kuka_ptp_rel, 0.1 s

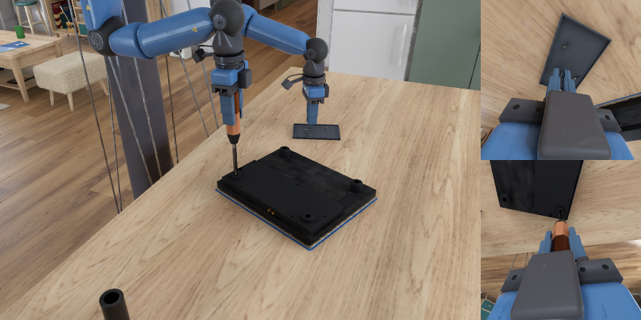R joints -12 -6 114 0 -107 2, 385 -148 215, 1 0 -100, 18 -98 0, 31. L joints 6 -3 78 -1 -75 33, 397 254 40, 1 0 -100, 63 -77 0, 9. Torso joints 840. Base. Camera 923 -855 638, -51 69 -52, 82 58 -4

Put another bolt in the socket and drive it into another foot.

R: PTP_REL {A1 0.01, A2 -0.06, A3 -0.39, A4 0.00, A5 0.45, A6 -0.01}
R: GRIP(0.0)
L: GRIP(9.6)
